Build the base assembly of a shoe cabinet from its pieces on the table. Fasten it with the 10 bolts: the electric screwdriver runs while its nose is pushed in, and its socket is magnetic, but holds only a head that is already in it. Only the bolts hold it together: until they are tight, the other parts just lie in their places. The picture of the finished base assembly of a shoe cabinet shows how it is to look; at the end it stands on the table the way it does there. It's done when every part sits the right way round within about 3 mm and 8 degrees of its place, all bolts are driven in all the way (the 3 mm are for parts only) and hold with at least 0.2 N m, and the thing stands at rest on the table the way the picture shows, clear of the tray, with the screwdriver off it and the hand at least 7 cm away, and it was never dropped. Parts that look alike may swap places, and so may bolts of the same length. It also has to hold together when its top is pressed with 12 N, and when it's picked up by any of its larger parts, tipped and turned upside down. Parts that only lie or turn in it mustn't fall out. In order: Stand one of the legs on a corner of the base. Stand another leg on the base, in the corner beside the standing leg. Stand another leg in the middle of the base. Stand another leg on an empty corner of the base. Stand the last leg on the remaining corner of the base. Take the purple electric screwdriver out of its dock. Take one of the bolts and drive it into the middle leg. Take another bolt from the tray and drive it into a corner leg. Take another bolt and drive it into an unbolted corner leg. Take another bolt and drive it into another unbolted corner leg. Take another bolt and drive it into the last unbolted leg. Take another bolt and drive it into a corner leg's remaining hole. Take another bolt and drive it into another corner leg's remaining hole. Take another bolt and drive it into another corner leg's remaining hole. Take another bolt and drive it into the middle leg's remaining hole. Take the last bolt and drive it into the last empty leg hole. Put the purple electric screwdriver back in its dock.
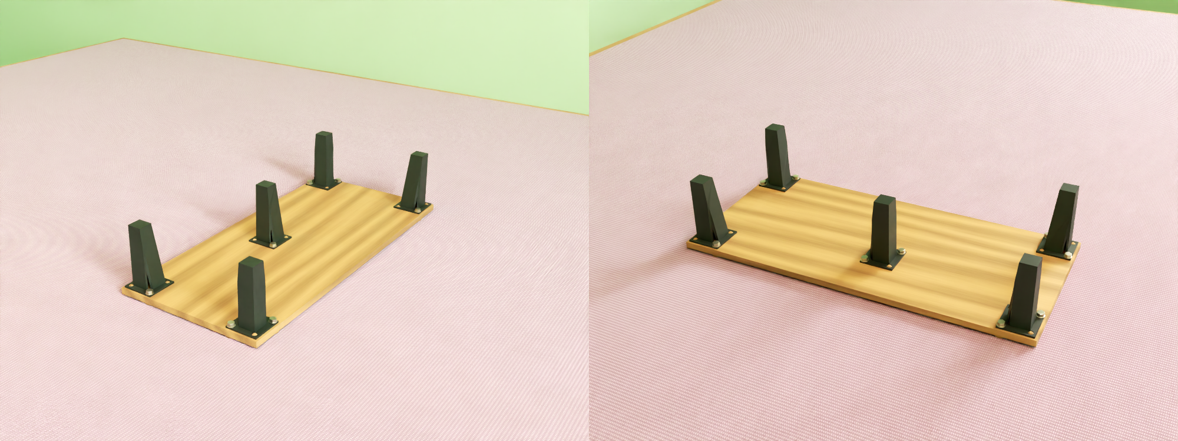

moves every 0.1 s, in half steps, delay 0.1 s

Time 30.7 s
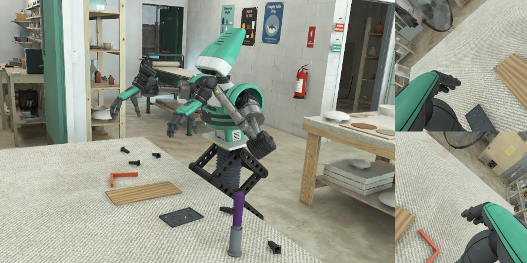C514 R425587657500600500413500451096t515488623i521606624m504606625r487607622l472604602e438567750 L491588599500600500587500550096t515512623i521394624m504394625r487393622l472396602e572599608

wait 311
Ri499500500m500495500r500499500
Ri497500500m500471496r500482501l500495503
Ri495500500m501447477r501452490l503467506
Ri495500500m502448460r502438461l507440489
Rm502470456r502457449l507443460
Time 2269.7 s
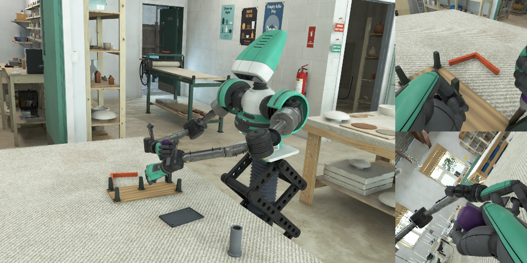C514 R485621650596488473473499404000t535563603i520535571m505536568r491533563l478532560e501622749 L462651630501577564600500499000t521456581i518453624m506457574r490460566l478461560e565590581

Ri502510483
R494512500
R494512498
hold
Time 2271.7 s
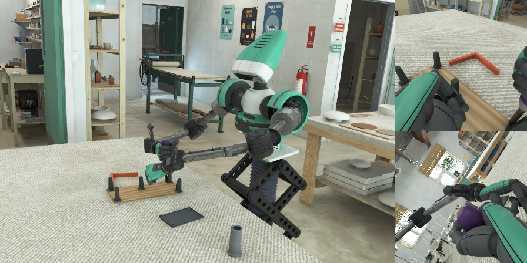C514 R485621650596488473473500404000t536563603i520535571m506536568r491533563l478532560e501622749 L462651630501577564600500499000t521456581i518453624m506457574r490460566l478461560e565590581

R498502504i501510484
R498496504
R498496504
hold
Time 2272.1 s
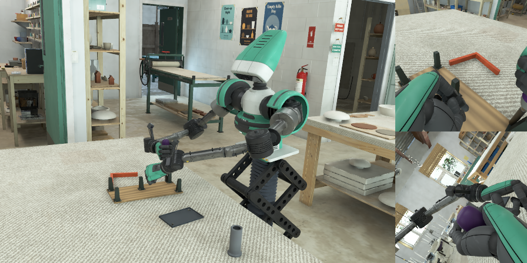C514 R485620650596488473473499404000t535563603i519535571m505536568r491533563l478532560e501622750 L462651630501577564600500499000t521456581i518453624m506457574r490460566l478461560e565590581

hold
hold
Rl499510489
Ri502510484
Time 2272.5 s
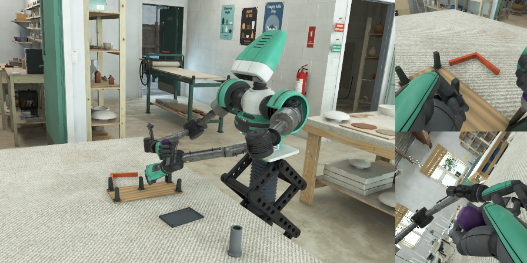C514 R485620651596488473473498404000t535563603i519535571m505536568r490533563l478532560e501622750 L462651630501577564600500499000t521456581i518453624m506457574r490460566l478461560e565590581

Rm501510490
Rr499511492
hold
hold
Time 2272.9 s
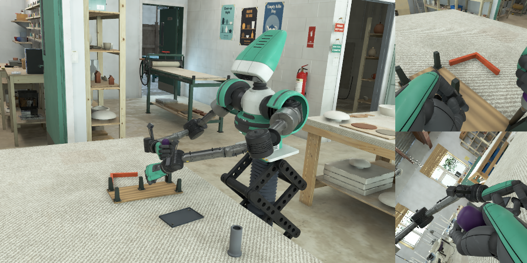C514 R485620651596488473473498404000t535563603i520535571m505536568r491533563l478532560e501622750 L462651630501577564600500499000t521456581i518453624m506457574r490460566l478461560e565590581

hold
hold
hold
Rm501509489
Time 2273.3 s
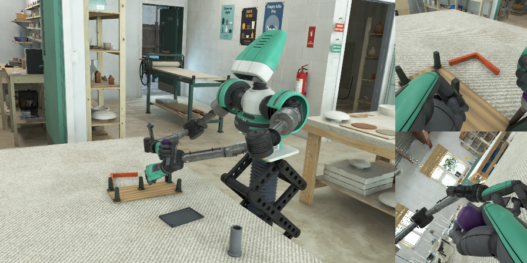C514 R485620651596488473473498404000t535563603i520535571m505536568r491533563l478532560e501622750 L462651630501577564600500499000t521456581i518453624m506457574r490460566l478461560e565590581

hold
Rl500510489
hold
R496500500500500498500
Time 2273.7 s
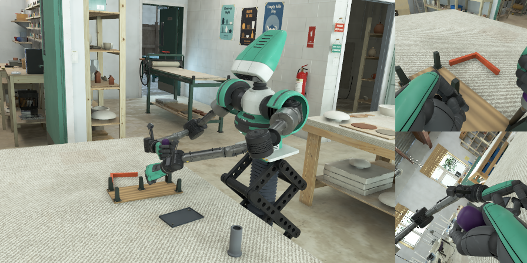C514 R485620651596488473473498404000t535563603i520535571m505536568r491533563l478532560e501622750 L462651630501577564600500499000t521456581i518453624m506457574r490460566l478461560e565590581

R488500500502500492500
R480498499502502486500
R474496495503502482500
R472494493505500480500
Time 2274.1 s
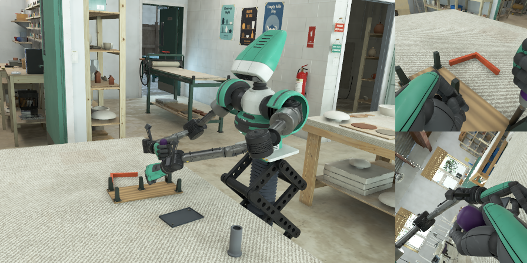C514 R482619650594481473472500404000t535563603i520535571m505536568r491533563l478532560e501622748 L462651630501577564600500499000t521456581i518453624m506457574r490460566l478461560e565590581

R472496489507500480500e497504474
R472498487511500480500
R471500485511500482500
R473498485511500482500
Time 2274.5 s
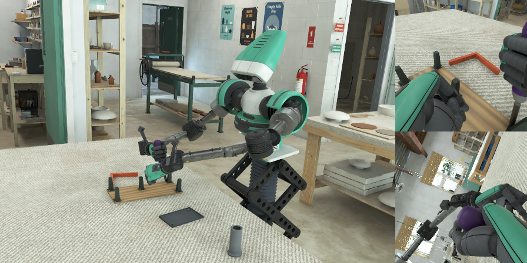C514 R476618648591470471473510404000t535563603i520535571m505536568r491533563l478532560e500623743 L462651630501577564600500499000t521456581i518453624m506457574r490460566l478461560e565590581

R476494487509502484500
R484486491506502490500
R500472500498500502500
R516460509493500516500
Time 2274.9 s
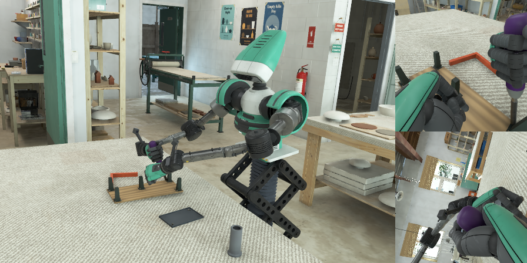C514 R472617645588463469474517405000t535563603i520535571m505536568r491533563l478532560e499622740 L462651630501577564600500499000t521456581i518453624m506457574r490460566l478461560e565590581

R529452515487500526500
R537450519485500531500
R541448521483500533500
R539454521485500529500
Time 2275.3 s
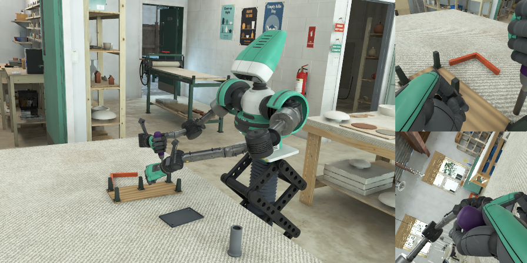C514 R478608649593476472472503404000t535563603i520535571m505536568r491533563l478532560e499621745 L462651630501577564600500499000t521456581i518453624m506457574r490460566l478461560e565590581

R531464517489500522500
R520478513492500514500m501509488
hold
hold
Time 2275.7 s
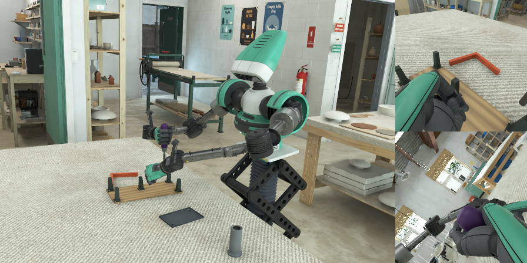C514 R484602652596487473472492404000t535563603i520535571m505536568r491533563l478532560e500621750 L462651630501577564600500499000t521456581i518453624m506457574r490460566l478461560e565590581

hold
hold
hold
Rm501509489
hold
R500498500500500502500
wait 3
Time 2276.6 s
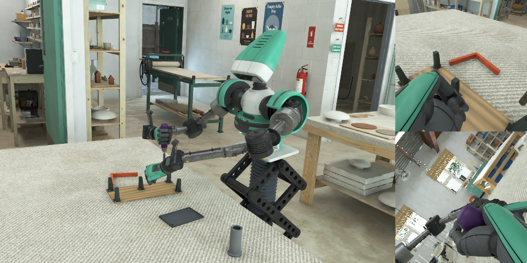C514 R483602652596487474472492404000t535563603i520535571m506536568r491533563l478532560e500621750 L462651630501577564600500499000t521456581i518453624m506457574r490460566l478461560e565590581

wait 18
Rl501510489
hold
hold
hold
hold
Rl500510489
hold
hold
hold
hold
hold
hold
Rl499510489
hold
hold
hold
hold
hold
Rm502510490
hold
hold
hold
hold
Rm501509489
hold
hold
Rl500510489
hold
hold
hold
Rr499512492
hold
hold
hold
hold
hold
hold
hold
hold
hold
hold
hold
hold
hold
hold
Rm500509488
hold
hold
hold
Rm501509489
hold
hold
hold
hold
hold
Rm502509489
Rl501511489
hold
hold
hold
hold
Rl499510489
hold
hold
hold
hold
hold
hold
hold
Rm501509489
hold
hold
hold
hold
hold
hold
hold
hold
hold
Rr498512493
hold
hold
hold
hold
Ri501511485r499511492
hold
hold
hold
Ri502510484
hold
Rm501510490
hold
hold
Rm501509489
hold
hold
hold
hold
hold
hold
hold
hold
hold
hold
hold
hold
hold
hold
hold
hold
hold
Ri502510483m501509488
hold
hold
R504494500500498504500 L502500496496504500500
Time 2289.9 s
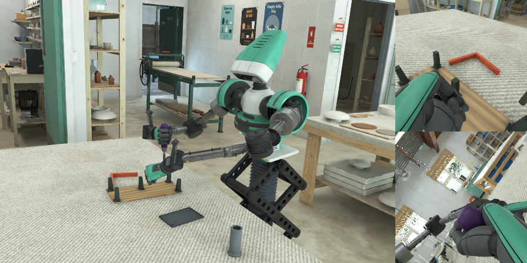C514 R483602652596487474472492404000t535563603i520535571m505536568r491533563l478532560e500621750 L462651630501577564600500499000t521456581i518453624m506457574r490460566l478461560e565590581

R510488500500496508500 L502502488492512500500
R526498499499492518500e490490504 L503502474484522503500
R550520500499484534500 L507506460474534503500
R566538500497478544500 L510506448468540505500
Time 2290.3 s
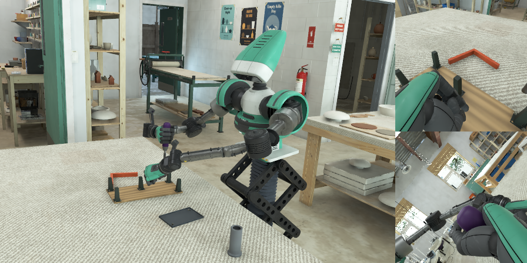C514 R487602652597495478477490403000t535563603i520535571m505536568r491533563l478532560e499620750 L463652626507582557599500488000t521456581i518453624m506457574r490460566l478461560e564591582

R572546500494476550500m501509489 L512504444468544507500
R574550500492476552500 L512504446468546511500
R572550500488474550500 L510506450468546513500
R572548502484474549500 L512508450469544517500e490490506
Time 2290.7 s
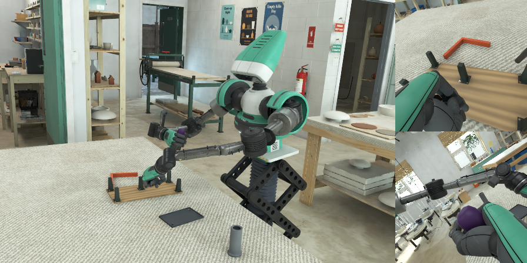C514 R504615652594533496503480402000t535563603i520535571m505536568r491533563l478532560e498620749 L465654612516594530588500453000t521456581i518453624m506457574r490460566l478461560e559590585

R574548508482476549500 L516512445471544519500
R576548509478476549500 L518512441473544521500
R576548507476476547500 L520512445475544521500
R576544505473476543500 L514508453479536519500
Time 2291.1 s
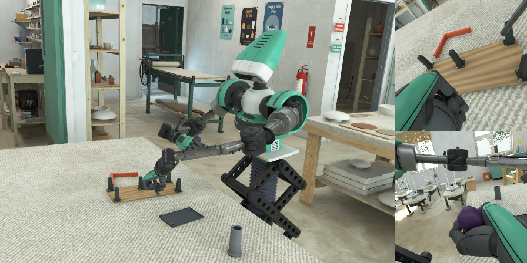C514 R519627654578562504528470409000t535563603i520535571m505536568r491533563l478532560e501622750 L468657600507600507569500428000t521456581i518453624m506457574r490460566l478461560e560589584

R576544503471476539500e512512510 L509506468486526514500
R564540504475480531500 L503502482492516508500
R544528503481486521500
R524514501488494512500
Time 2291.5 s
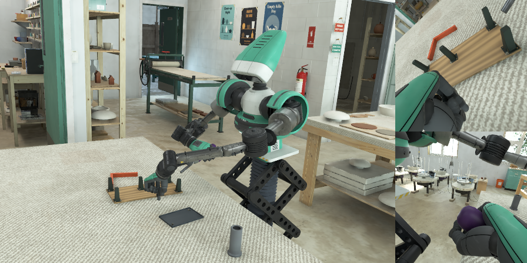C514 R531636654563578503547465419000t535563603i520535571m505536568r491533563l478532560e503624751 L469658595501600499559499419000t521456581i518453624m506457574r490460566l478461560e561590584

hold
hold
R500498500500500500500
R500498500
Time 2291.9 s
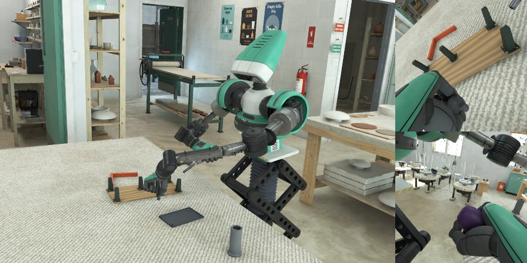C514 R533637654560580501549464421000t535563603i520535571m505536568r491533563l478532560e504624752 L469658595501600499559499419000t521456581i518453624m506457574r490460566l478461560e561590584

Rr499512492
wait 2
B501503500
B502512500
L502500498 B505525500
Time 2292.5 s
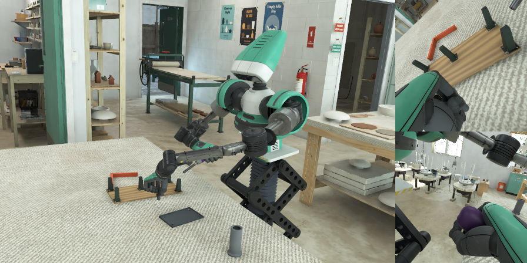C514 R533637653561579501549463421000t535563603i520535571m505536568r491533563l478532560e505624750 L469657594501600499559498420000t521456581i518453624m506457574r490460566l478461560e562590582

B508538500
B510550501
B511557501
B512561501
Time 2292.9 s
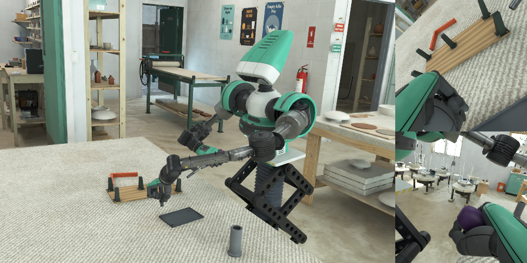C514 R540637634561579501549463421000t535563603i520535571m505536568r491533563l478532560e511624731 L476658574501600499559499420000t521456581i518453624m506457574r490460566l478461560e568590563

B512560500
Rl499510490 B511556500
B510548501
B508538501
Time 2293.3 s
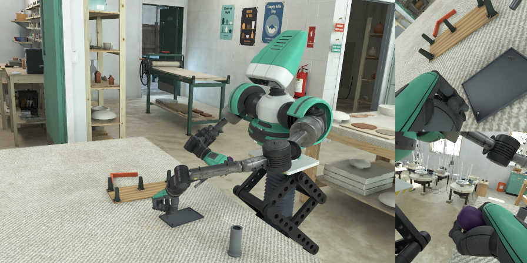C514 R547637613561579502550464421000t535563603i520535571m505536568r491533563l478532560e517624713 L483658553501600500560499420000t521456581i518453624m506457574r490460566l478461560e574590546

B505525500
hold
hold
Rl500510489
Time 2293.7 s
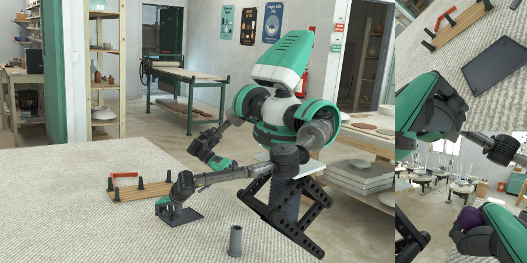C514 R550637605561580502550464421000t535563603i520535571m505536568r491533563l478532560e520624702 L486658545501600500560499420000t521456581i518453624m506457574r490460566l478461560e578590535

R498498502498500502500
hold
hold
hold
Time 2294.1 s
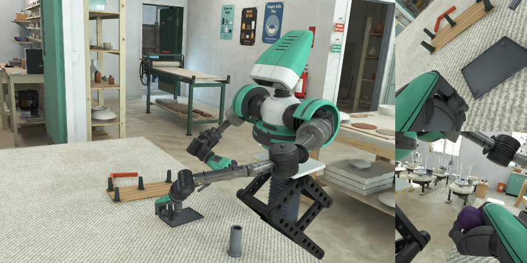C514 R549637605560580501550464421000t535563603i520535571m505536568r491533563l478532560e520624702 L486658545501600499560499420000t521456581i518453624m506457574r490460566l478461560e578590535

hold
hold
Rm502509489
hold
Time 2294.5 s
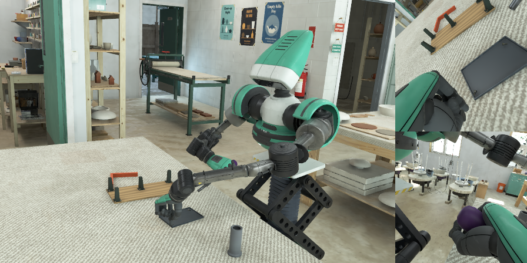C514 R549637605560580501550463421000t535563603i520535571m505536568r491533563l478532560e520624703 L486658545501600499560499420000t521456581i518453624m506457574r490460566l478461560e578590535

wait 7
Rm501509489
hold
Rl500511489
hold
hold
R500502500r499511492
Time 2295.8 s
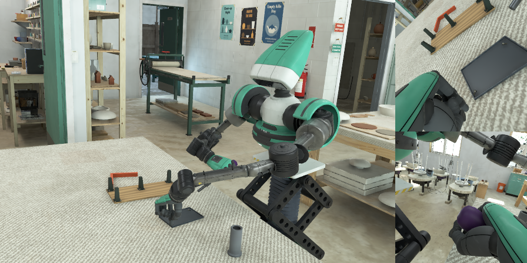C514 R549637605560580501550463421000t535563603i520535571m506536568r491533563l478532560e520624703 L486658545501600499560499420000t521456581i518453624m506457574r490460566l478461560e578590535

R500510502
R502526502
R502548504
R502564506
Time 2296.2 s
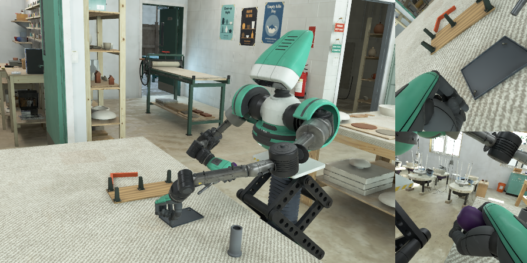C514 R549641606561580501550463421000t535563603i520535571m506536568r491533563l478532560e521625703 L486658545501600499560499420000t521456581i518453624m506457574r490460566l478461560e578590535

R500570508
R498564508
R498546506
R500526502l500510489
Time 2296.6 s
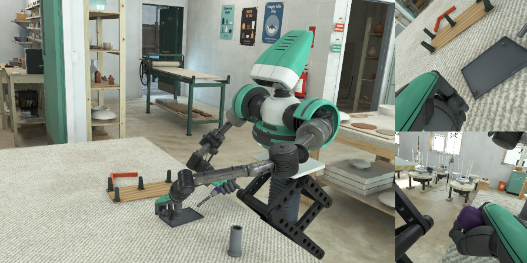C514 R549656607561579501550463421000t535563603i520535571m506536568r491533563l478532560e525628705 L486658545501600499560499420000t521456581i518453624m506457574r490460566l478461560e578590535

R500510502
hold
hold
hold
hold
